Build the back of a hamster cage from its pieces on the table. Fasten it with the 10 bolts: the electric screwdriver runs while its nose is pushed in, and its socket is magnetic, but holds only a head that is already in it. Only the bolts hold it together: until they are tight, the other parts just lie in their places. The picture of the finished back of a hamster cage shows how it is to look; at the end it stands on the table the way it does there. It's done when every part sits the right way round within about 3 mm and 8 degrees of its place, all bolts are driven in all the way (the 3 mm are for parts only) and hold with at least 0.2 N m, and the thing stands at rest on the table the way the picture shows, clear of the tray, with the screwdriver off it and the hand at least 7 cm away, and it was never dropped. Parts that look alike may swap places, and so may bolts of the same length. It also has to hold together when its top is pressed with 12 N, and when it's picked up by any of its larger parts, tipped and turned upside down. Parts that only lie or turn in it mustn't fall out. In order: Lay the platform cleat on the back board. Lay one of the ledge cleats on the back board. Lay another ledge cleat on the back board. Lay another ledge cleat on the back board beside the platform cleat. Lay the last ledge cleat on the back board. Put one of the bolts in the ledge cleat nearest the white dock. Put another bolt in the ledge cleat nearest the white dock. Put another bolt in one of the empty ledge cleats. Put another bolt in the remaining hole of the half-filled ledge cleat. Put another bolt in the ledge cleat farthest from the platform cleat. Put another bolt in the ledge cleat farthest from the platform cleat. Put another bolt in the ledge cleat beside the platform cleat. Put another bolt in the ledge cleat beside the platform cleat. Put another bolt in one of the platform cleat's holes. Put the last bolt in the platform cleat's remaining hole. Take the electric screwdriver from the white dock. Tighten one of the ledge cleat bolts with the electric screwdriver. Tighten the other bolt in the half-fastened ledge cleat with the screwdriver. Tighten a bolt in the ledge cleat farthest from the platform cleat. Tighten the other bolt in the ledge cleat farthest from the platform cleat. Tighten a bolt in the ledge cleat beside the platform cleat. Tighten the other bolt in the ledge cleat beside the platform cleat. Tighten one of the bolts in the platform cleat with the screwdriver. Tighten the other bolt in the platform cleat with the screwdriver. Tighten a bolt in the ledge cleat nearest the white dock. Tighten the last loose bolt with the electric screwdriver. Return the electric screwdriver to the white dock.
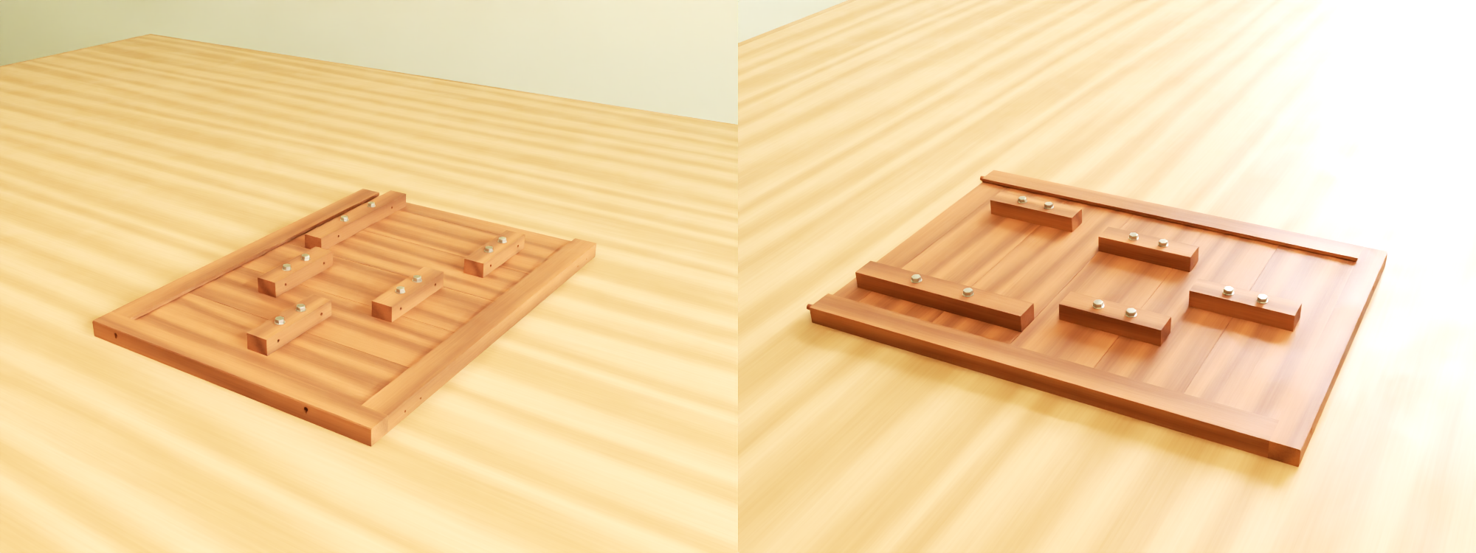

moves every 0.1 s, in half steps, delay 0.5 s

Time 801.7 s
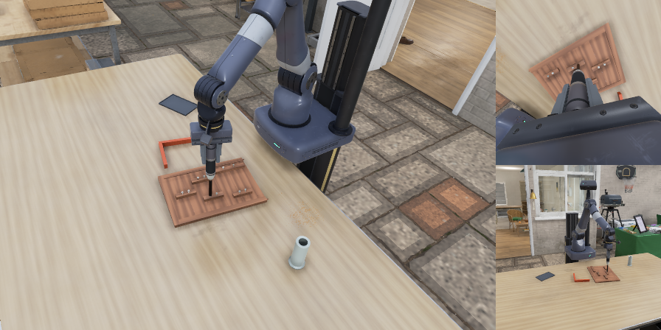C543 R486673440500600500402500478030e527562492

hold
hold
R500508502
hold
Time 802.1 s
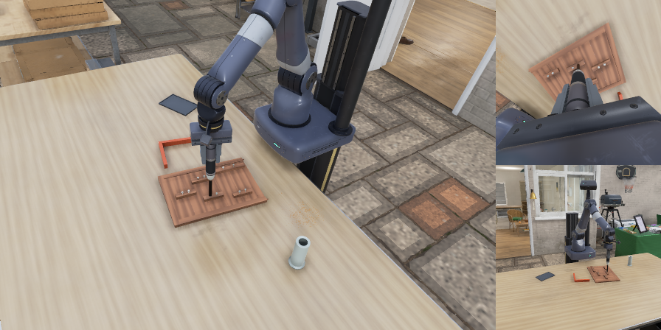C543 R485673440501600500402500478030e527562492

hold
hold
hold
R502508502
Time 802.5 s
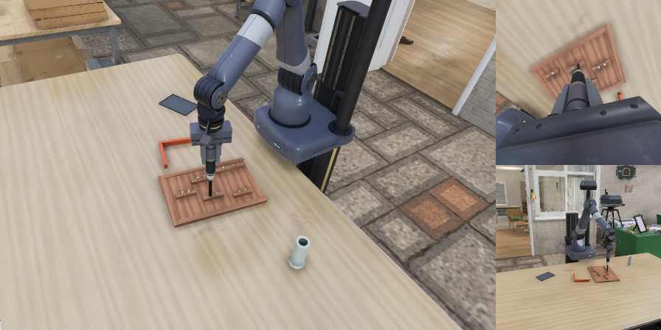C543 R485673440501600500402500478030e527562492

hold
hold
hold
R500508502
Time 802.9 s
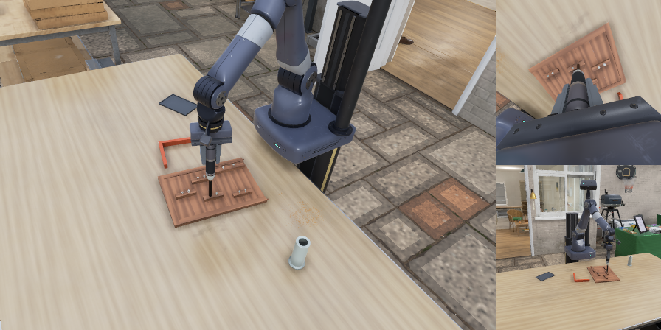C543 R485674440501600500402501478030e527562491

hold
hold
hold
hold
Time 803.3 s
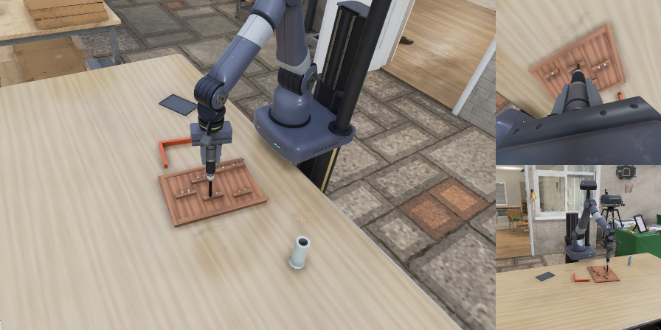C543 R486674440500600500402500478030e527562491

hold
R500508502
hold
hold
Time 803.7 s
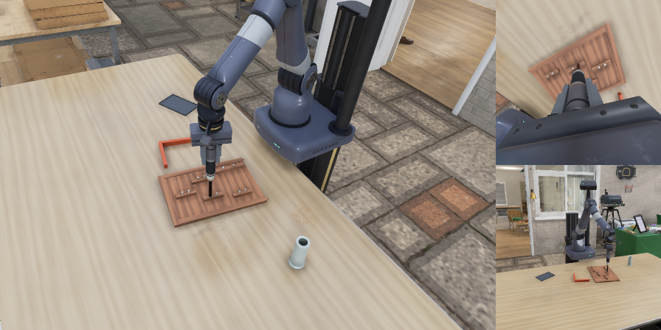C543 R485674440501600500402500478030e526562491

hold
R500508502500502500500
hold
hold
